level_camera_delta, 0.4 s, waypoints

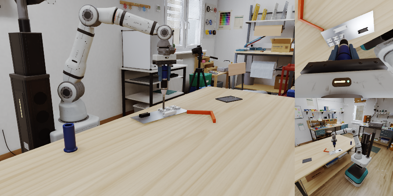R 85 196 1137, 0 100 0, -92 0 -39, 33. Base. Camera 1147, 0 25 97, 100 0 0

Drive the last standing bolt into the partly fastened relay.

R499504500500500500467 B500500500
